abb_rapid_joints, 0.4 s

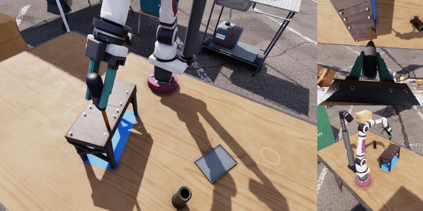R joints -9 10 95 -22 53 1, 478 49 327, 51 -2 -86, 4 100 0, 34. Camera 645 293 619, -59 -28 -76, -49 87 7
MoveAbsJ [-8.7,10.1,94.9,-22.0,53.0,1.4], vmax, fine, tool0;
g_MoveTo 34.4;

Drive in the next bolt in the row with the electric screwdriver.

MoveAbsJ [-8.7,10.4,95.6,-21.7,51.8,1.9], vmax, fine, tool0;
g_MoveTo 0.3;
